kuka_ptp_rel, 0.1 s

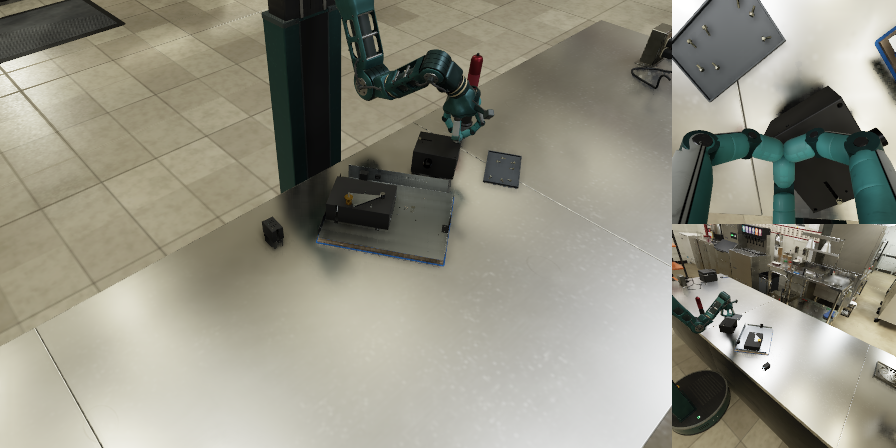R joints 4 15 114 39 -98 138, 482 57 94, 6 10 -99, -57 -81 -12, 0, tips 0 -10 135, 7 4 135, -6 4 132. Torso joints 622. Base. Camera 1154 -1002 932, -54 48 -69, 67 74 0

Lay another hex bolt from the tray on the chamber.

PTP_REL {A1 1.56, A2 -3.51, A3 4.01, A4 -0.61, A5 2.06, A6 1.53}
GRIP(0.0)
